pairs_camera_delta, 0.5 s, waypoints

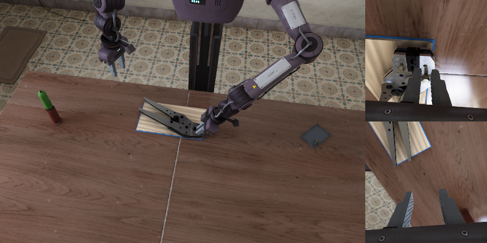R -241 -196 1153, -1 58 82, -52 69 -50, 38. L 72 37 1336, -50 43 75, -18 79 -58, 14. Base. Camera 1170, 1 -58 -81

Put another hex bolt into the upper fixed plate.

R: position x=+1 y=+0 z=+0 rotation rx=-0.4 ry=+0.1 rz=-0.2 | L: position x=+2 y=+0 z=+2 rotation rx=-0.1 ry=+0.1 rz=-0.1 grip=-14 | base forward=+0 left=+0 turn_left=+0.0
